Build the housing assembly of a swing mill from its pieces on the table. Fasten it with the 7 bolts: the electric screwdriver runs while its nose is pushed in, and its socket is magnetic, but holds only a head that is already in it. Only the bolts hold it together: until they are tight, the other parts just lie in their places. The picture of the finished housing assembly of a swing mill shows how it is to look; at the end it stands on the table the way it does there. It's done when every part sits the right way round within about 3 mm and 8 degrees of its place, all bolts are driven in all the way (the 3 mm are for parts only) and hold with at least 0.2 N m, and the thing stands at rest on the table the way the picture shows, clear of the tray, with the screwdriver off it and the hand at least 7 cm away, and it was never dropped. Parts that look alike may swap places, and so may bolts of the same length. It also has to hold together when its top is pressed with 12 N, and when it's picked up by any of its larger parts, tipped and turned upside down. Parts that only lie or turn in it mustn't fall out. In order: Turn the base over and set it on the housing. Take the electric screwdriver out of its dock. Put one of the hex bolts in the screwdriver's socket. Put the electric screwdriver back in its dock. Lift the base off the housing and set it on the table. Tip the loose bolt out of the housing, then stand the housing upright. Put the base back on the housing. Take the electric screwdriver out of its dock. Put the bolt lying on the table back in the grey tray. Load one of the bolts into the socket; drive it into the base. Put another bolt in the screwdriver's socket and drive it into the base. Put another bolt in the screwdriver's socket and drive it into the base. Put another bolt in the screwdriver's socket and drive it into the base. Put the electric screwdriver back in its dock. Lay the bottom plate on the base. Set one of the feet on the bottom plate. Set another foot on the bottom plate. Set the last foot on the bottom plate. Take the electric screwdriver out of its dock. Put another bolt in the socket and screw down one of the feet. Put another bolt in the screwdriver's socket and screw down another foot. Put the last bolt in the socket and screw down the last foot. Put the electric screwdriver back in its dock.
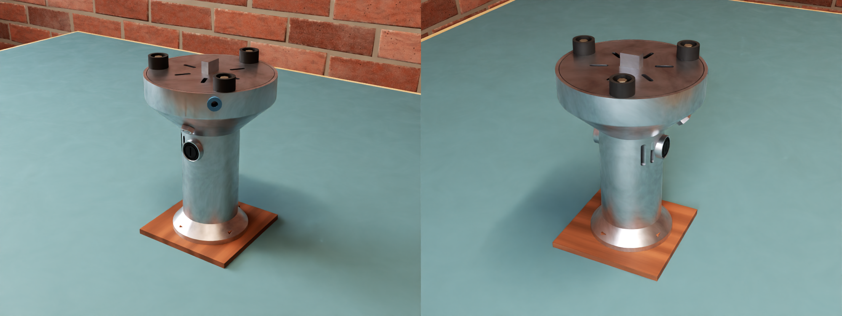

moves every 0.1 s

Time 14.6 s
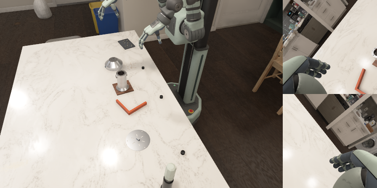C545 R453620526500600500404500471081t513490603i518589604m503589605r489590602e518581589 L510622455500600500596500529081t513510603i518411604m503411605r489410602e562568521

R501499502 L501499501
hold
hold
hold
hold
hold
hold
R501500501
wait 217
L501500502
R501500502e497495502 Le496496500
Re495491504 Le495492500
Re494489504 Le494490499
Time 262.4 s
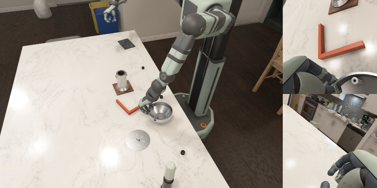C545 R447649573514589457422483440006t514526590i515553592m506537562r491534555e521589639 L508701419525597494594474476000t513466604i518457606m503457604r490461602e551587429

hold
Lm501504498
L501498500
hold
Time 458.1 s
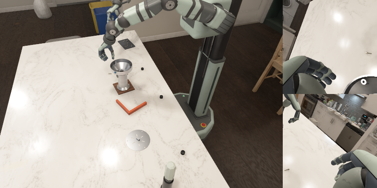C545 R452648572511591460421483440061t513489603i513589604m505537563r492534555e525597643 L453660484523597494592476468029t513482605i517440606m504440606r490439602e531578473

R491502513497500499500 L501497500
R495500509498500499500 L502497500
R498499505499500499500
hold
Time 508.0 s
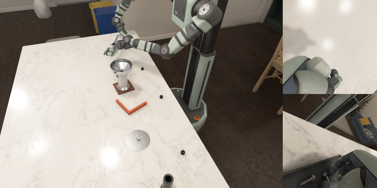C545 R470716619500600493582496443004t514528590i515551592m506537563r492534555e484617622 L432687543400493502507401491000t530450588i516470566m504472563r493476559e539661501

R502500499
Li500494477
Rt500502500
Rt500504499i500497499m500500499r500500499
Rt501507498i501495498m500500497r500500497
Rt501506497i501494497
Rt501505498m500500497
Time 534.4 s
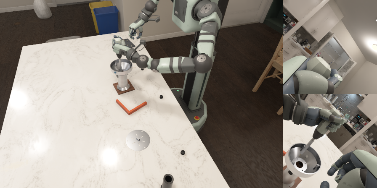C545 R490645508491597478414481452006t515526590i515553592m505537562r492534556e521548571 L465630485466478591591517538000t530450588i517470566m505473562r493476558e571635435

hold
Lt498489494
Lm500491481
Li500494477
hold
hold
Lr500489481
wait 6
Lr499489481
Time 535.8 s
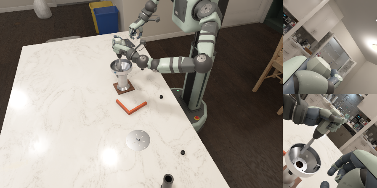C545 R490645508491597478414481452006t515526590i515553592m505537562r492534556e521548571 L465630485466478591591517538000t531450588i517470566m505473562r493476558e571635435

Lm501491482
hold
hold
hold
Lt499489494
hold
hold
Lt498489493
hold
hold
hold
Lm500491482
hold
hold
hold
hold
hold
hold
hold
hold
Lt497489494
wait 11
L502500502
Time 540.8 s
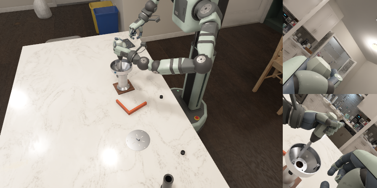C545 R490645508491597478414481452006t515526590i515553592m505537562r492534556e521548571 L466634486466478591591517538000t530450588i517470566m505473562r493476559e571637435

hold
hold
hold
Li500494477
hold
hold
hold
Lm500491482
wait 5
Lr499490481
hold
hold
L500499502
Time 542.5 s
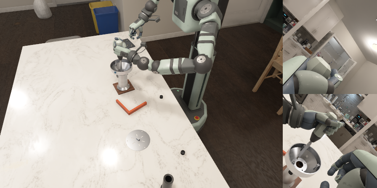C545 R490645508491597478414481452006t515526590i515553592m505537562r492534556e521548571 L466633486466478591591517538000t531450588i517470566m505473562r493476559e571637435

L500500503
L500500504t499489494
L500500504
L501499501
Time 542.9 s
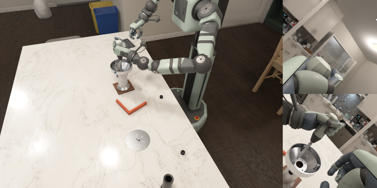C545 R490645508491597478414481452006t515526590i515553592m505537562r492534556e521548571 L465634486466478592591517538000t531451589i517470566m505473562r493476559e570637435

Lt498489493
hold
hold
hold
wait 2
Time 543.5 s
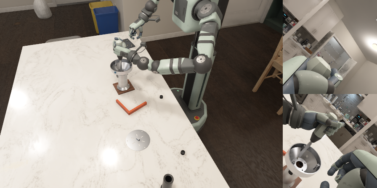C545 R490645508491597478414481452006t515526590i515553592m505537562r492534556e521548571 L466634486466478592591517538000t531450588i517470566m505473562r493476559e571637435

hold
hold
hold
hold
hold
hold
Lt497489494
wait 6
L501499502
L500499503
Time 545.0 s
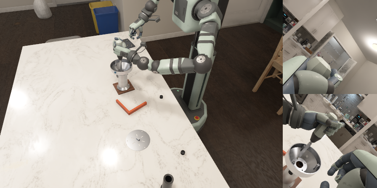C545 R490645508491597478414481452006t515526590i515553592m505537562r492534556e521548571 L466634486466478592591517538000t531450588i517470566m505473562r493476559e571637435

hold
L500499503
Lr500489481
L501499503
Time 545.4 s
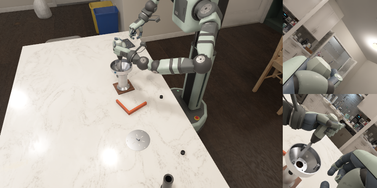C545 R490645508491597478414481452006t515526590i515553592m505537562r492534556e521548571 L465634486466478592591517538000t531450588i517470566m505473562r493476559e570637435

hold
hold
L501498501
L501499501
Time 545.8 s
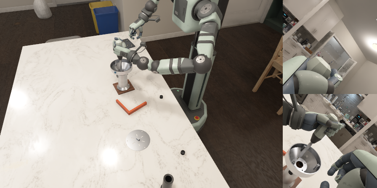C545 R490645508491597478414481452006t515526590i515553592m505537562r492534556e521548571 L465634486466478592591517538000t531450588i517470566m505473562r493476559e570637435

L501499501
L501499501
L501499501i499494477
L501500501
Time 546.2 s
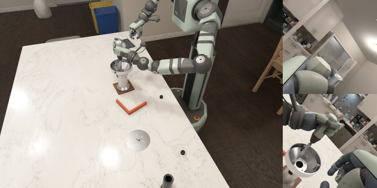C545 R490645508491597478414481452006t515526590i515553592m505537562r492534556e521548571 L465634486466478591591517538000t531450588i516470566m505473562r493476559e570637435

L500500502
Lt498489494i500494477m501491481
L501500502
L502500501
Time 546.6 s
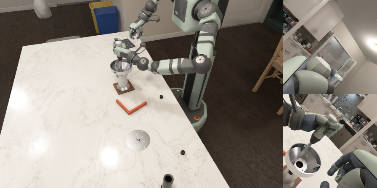C545 R490645508491597478414481452006t515526590i515553592m505537562r492534556e521548571 L465635486466478591591517538000t531450588i516470566m505473562r493476559e570637436

L501500501
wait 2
L501499502
hold
L501500502i501494477
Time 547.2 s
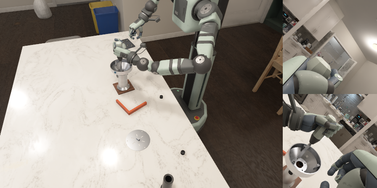C545 R490645508491597478414481452006t515526590i515553592m505537562r492534556e521548571 L465635486466478591591517538000t531450588i516470566m505473562r493476559e570637436

hold
L501500502
hold
Lm500491481r499490481
L501499502
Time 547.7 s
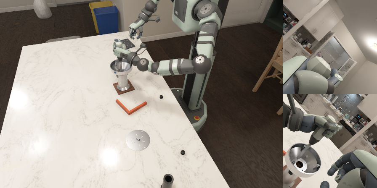C545 R490645508491597478414481452006t515526590i515553592m505537562r492534556e521548571 L465636486466478592591517538000t531450588i517470566m505473562r493476559e570638436

L501500501i500494477
L501500501
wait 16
Lt499489494
L501499502
L501501502
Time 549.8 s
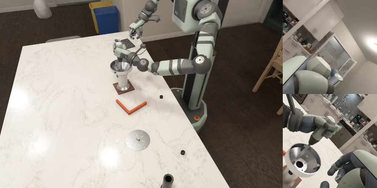C545 R490645508491597478414481452006t515526590i515553592m505537562r492534556e521548571 L465636486466478591591517538000t531450589i517470566m505473562r493476559e570638436

L501504502t498489493
L500505502
L500505501
L500505501m500491482
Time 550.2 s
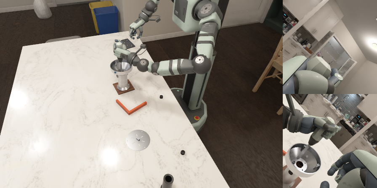C545 R490645509491597478414481452006t515526590i515553592m505537562r492534556e520548571 L466637486466478592591518538000t531450588i517470566m505473562r493476559e570638436

Lr500489481
hold
L501505501
hold
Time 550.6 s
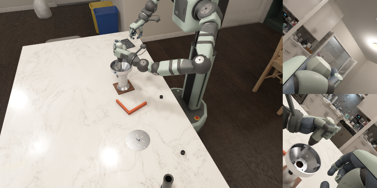C545 R490645508491597478414481452006t515526590i515553592m505537562r492534556e520548571 L465637486466479592591518538000t531450588i517470566m505473562r493476559e570638436

hold
hold
hold
L500505501t497489494
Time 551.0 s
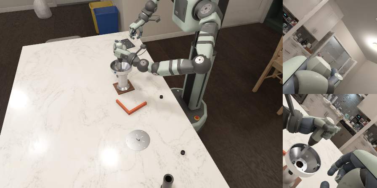C545 R490645508491597478414481452006t515526590i515553592m505537562r492534556e520548571 L466638486466479592591518538000t531450588i517470566m505473562r493476559e570638436

hold
hold
hold
hold
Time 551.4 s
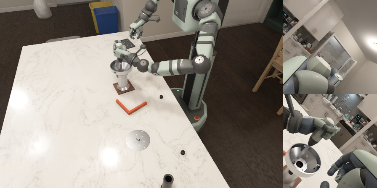C545 R490645508491597478414481452006t515526590i515553592m505537562r492534556e520548571 L465638487466479592591517538000t531450588i517470566m505473562r493476559e570638436

L501505501
hold
Li499494477r499490481
hold
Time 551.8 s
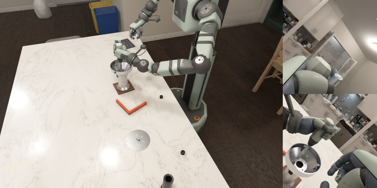C545 R490645508491597478414481452006t515526590i515553592m505537562r492534556e520548571 L466638487466479592591518538000t531450588i517470566m505473562r493476559e570639436

L500505500
Li500494477
hold
L501505501
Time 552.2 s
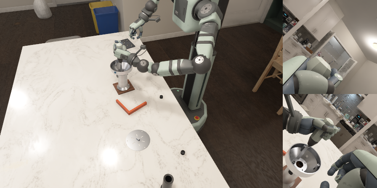C545 R490645509491597478414481452006t515526590i515553592m505537562r492534556e520548571 L465638486466478592591517538000t531450588i516470566m504473562r493476559e570639436

hold
hold
L500505501
hold
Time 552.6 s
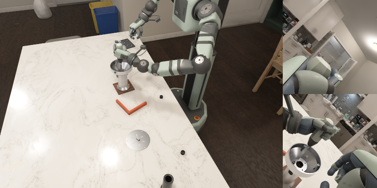C545 R490645508491597478414481452006t515526590i515553592m505537562r492534556e520548571 L465638486466478592591517538000t531450588i516470566m504473562r493476559e570639437

Lm501491482
hold
L501505501
hold
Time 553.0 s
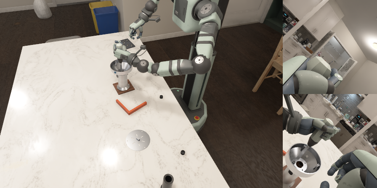C545 R490645508491597478414481452006t515526590i515553592m505537562r492534556e520548571 L465639486466479592591517538000t531450588i516470566m505473562r493476559e570639437

hold
L500505501i501494477
hold
hold
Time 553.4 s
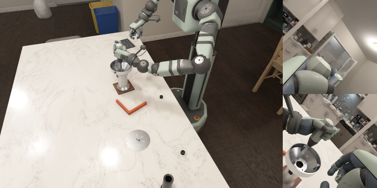C545 R490645509491597478414481452006t515526590i515553592m505537562r492534556e520548571 L465639486466479592591517538000t531450588i517470566m505473562r493476559e570639437

L501505501
Li500494477m500491482
hold
L500505501
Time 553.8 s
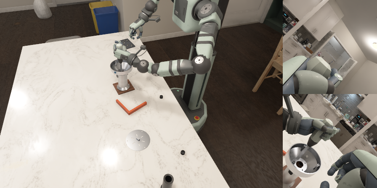C545 R490645508491597478414481452006t515526590i515553592m505537562r492534556e520548571 L465639486466479592591518538000t531450588i517470566m505473562r493476559e570639437

hold
L501505501
hold
hold
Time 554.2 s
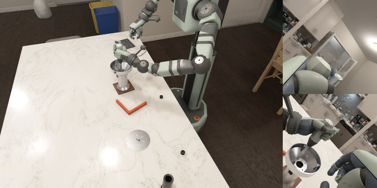C545 R490645508491597478414481452006t515526590i515553592m505537562r492534556e520548571 L465639486466479592591518538000t531450588i517470566m505473562r493476559e570639437

L500506501r499490480
hold
L501505501
hold
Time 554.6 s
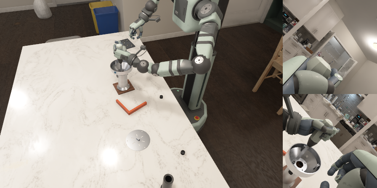C545 R490645509491597478414481452006t515526590i515553592m505537562r492534556e520548571 L465639486466479592591518538000t531450588i517470566m505473562r493476558e569639437

hold
Le448441498
hold
L501502500
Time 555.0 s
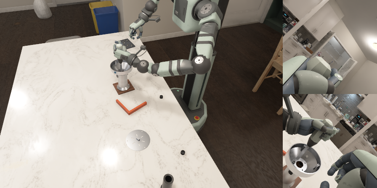C545 R490645509491597478414481452006t515526590i515553592m505537562r492534556e520548571 L465639486466479592591518538000t531450588i517470566m505473562r493476558e570639437

L500499500m500491481
L500497501
L500495501i499494477
L501493501r500489481
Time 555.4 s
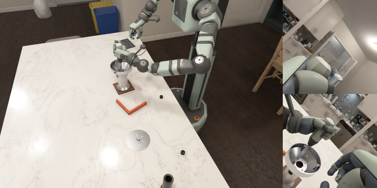C545 R490645508491597478414481452006t515526590i515553592m505537562r492534556e521548571 L465638486466478592591517538000t531450588i517470566m505473562r492476558e570638436

L501490501
Li500494477
L502497502
hold
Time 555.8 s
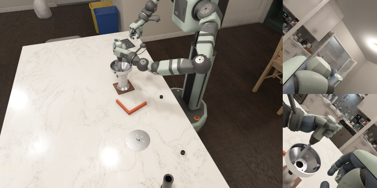C545 R490645508491597478414481452006t515526590i515553592m505537562r492534556e521548571 L465636486466478591591517538000t531450588i516470566m504473562r493476558e570637436

hold
hold
Lm500491482
hold
hold
Li501494477
hold
hold
hold
hold
hold
Li500494477
hold
hold
hold
Lm501491482
hold
hold
hold
hold
hold
Lr499489481
hold
hold
hold
hold
hold
hold
hold
hold
Lm500491482
hold
hold
hold
hold
hold
hold
hold
hold
hold
hold
hold
hold
hold
Lr500489482
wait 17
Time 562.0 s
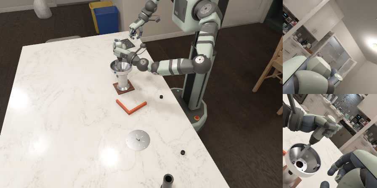C545 R490645508491597478414481452006t515526590i515553592m505537562r492534556e521548571 L465636486466478591591517538000t531450588i517470566m505473562r493476559e570637436

R499500503 Li499494477r499489481
R495503508500502500500
R489506515501505499500
R483510522501507499500t500503499i500497499r500500499 Li500494477
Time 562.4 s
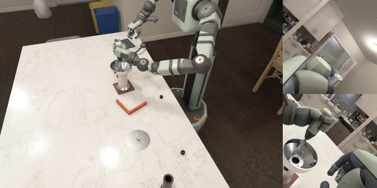C545 R486648513491597479412483456006t515526590i515553592m505537562r492534556e519548572 L465636486466478591591517538000t531450588i516470566m504473562r493476559e570637436

R478514529502508499500t500506497i501494497m500500498r500500497 L501496502
R475516534502510498500t501510495i502490495m500500497 L501488501
R475518538502511498500t501509496i502491496 L502478501
R477519541502512499500t500496502i499504502m500500502r500500502 L502467502
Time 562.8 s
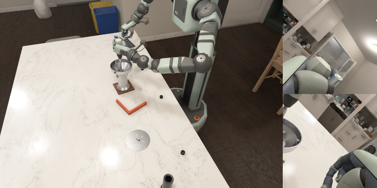C545 R475655528491598484406486470000t516534587i517545588m505537559r492534553e512551576 L465630486466478591591517538000t531450588i516470566m504473562r493476559e570635435

R479519543503512499500 L501462506502499498500
R481519544503512498500 L496468515509496492500
R483520544502512498500 L491481525516493486500e489506505
R485522545502511499500 L487494530519492484500i501494477
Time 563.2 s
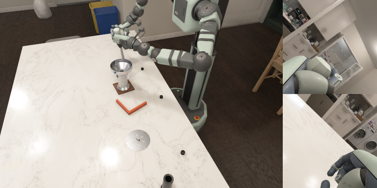C545 R466665547491599489401490487004t515527590i515552591m505537562r492534555e504556580 L462618493456467584589496545000t531450588i516470566m504473562r493476558e569633434

R487522545503511499500 L485503532521492483500
R491522543503512498500 L485509532521492483500
R493523542502512498500 L486514532521492483500
R494522542502512498500 L487520530521491483500m501491482e475526531
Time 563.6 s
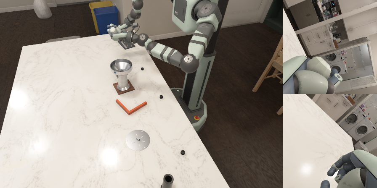C545 R462674564492600494400492503004t515527590i515552591m505537562r492534555e497563585 L455622504440457567580463548000t531450588i517470566m504473562r493476558e558641442

R494520544503512499500 L487524531521491482500
R495519545503511499500 L486528531520492483500
R497520545502511498500e486518522 L485532532521492483500
R499521546502511498500 L486534532521492483500i500494477
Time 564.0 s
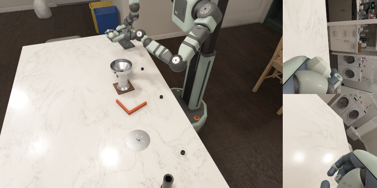C545 R459683583494600499402495520004t515527590i515552591m505537562r492534555e491570592 L448635516421457543560430539000t531450588i517470566m505473562r493476558e548652459

R501522547502511499500 L487537531520492483500
R503521545503511499500 L486538527518492484500e490518545
R505521543503511498500 L485539525518492485500r500489482
R506520541502510498500 L486539524518493486500
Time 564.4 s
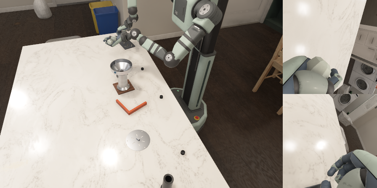C545 R460694606498600504408497538004t515527590i515552591m505537562r492534555e486579600 L439655530407469519535408518000t531450588i517470565m505473562r493476558e542660478

R508520538502509499500 L487539522516494486500
R509520535502508499500 L489540519515494487500
R508520527502507499500 L492540515514495489500m500491482r499489482
R505521514 L495536512512496490500
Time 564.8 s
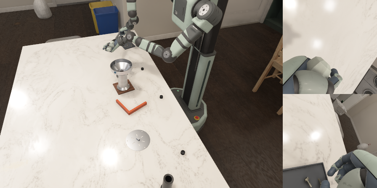C545 R463704620500600506412497548004t515527590i515552591m505537562r492534555e483587607 L434674537402483505517402499000t531450588i517470565m505473562r493476558e541663494

R503520503 L497532511510497491500
R502516499 L497527510508497493500
R502511498 L497521508507498495500
R501505499 L499514507505499496500
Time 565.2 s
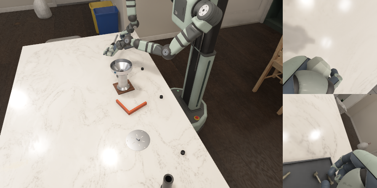C545 R463711620500600507412497548004t515527590i515552591m505537562r492534555e481595606 L432686541400491500509401488000t531450588i517470565m505473562r493476558e541663503

R501500499 L501509504503499497500
L501503501
L501499499501500498500
hold
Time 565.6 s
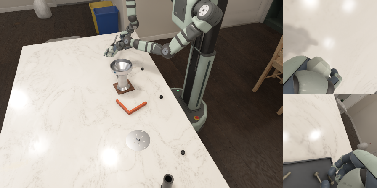C545 R463711620500600507412497548004t515527590i515552591m505537562r492534555e481596606 L431688542400494499507401486000t531450588i517470565m505473562r493476558e541663505

hold
hold
L502498500501500500500
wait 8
R500501500500502500500
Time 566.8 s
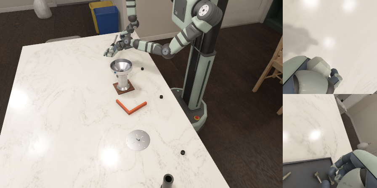C545 R463711620500600507412497548004t515527590i515552591m505537562r492534555e481596606 L431688542400493499507401486000t531450588i517470565m505473562r493476558e541663505

R499505500500504500500
R499507500500504500500
R499507500500503501500
R500506500
